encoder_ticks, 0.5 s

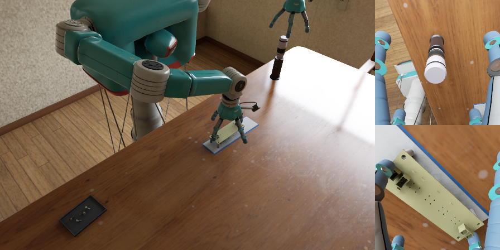R joints 92 14 -91 77 -87 70 -6, 435 41 47, 0 3 -100, -8 -100 -3, 123, tips 0 -68 124, 85 0 118, 0 68 124, -75 0 122. L joints 58 113 -54 110 -70 86 44, 339 523 245, 0 0 -100, 87 49 0, 126, tips 0 72 123, 73 0 123, 0 -73 123, -73 0 123. Torso joints 392. Base. Camera 917 -643 816, -52 52 -67, 70 71 1
3089,2212,1013,2927,1053,2846,1985,123,0,-68,124,85,0,118,0,68,124,-75,0,122,2711,3332,1435,3295,1256,3032,2553,126,0,72,123,73,0,123,0,-73,123,-73,0,123,392,0,0,2048

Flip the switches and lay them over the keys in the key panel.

3091,2202,1011,2917,1054,2851,1985,108,0,-39,126,85,0,118,0,28,126,-75,0,122,2710,3332,1435,3295,1256,3032,2552,126,0,72,123,73,0,123,0,-73,123,-73,0,123,392,0,0,2048
